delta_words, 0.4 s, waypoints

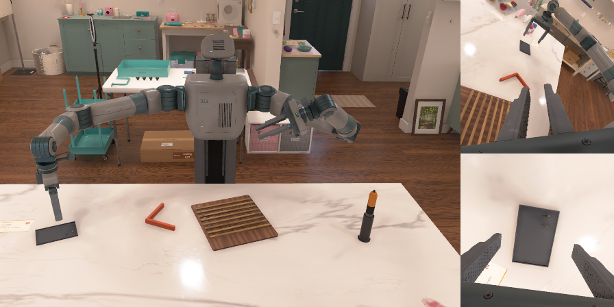R -631 899 1285, 1 100 0, 44 0 -90, 118. L 129 627 1419, -91 42 -3, -33 -65 69, 24. Base. Camera 1775, 1 45 89, 100 -3 0

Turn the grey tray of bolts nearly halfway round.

R left 18 down 103 near 5 cw 1 tipleft 1 L right 0 tipaway 0 B500500500
